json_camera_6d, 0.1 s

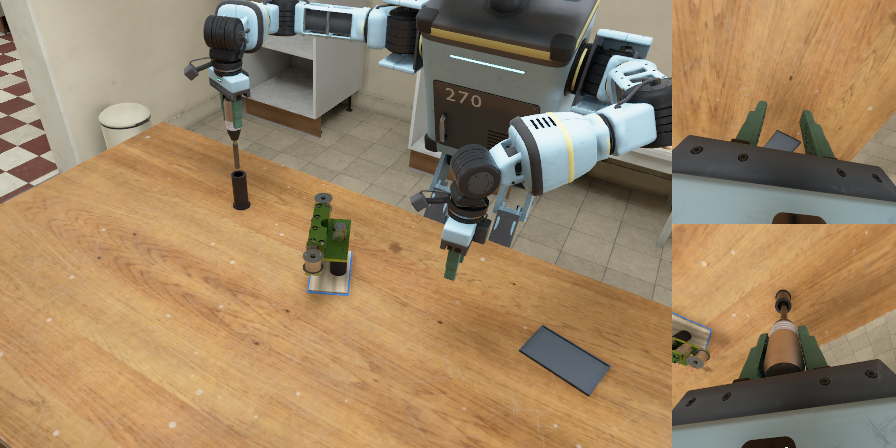R -250 -254 1303, -3 79 62, -62 -50 61, 37. L 224 77 1017, -2 79 62, 44 -55 71, 44. Base. Camera 861, 3 -79 -61
{"right": {"position": [-0.250, -0.254, 1.303], "rotation": [-0.785, 0.364, -0.501, -0.618, -0.500, 0.606], "gripper": 0.037}, "left": {"position": [0.224, 0.077, 1.017], "rotation": [-0.899, -0.287, 0.330, 0.437, -0.548, 0.713], "gripper": 0.044}, "base": [0.000, 0.000, 0.000]}

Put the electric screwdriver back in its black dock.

{"right": {"position": [-0.250, -0.249, 1.306], "rotation": [-0.785, 0.364, -0.500, -0.618, -0.500, 0.606], "gripper": 0.027}, "left": {"position": [0.225, 0.077, 1.017], "rotation": [-0.899, -0.287, 0.330, 0.437, -0.548, 0.713], "gripper": 0.044}, "base": [0.000, 0.000, 0.000]}
